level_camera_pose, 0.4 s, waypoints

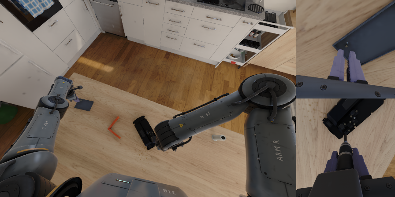R 67 650 -3, -3 100 2, 1 -2 100, 30. L -635 823 320, -15 99 -8, 48 0 -88, 12. Base. Head 10 68. Camera 864, 0 93 38, 100 0 0
R517663249497600502501498600030 L341706330485599492548500412012 B500500500 E500500

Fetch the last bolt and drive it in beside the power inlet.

R517662249497600502501498600001 L341706330485598492548500412012 E501500
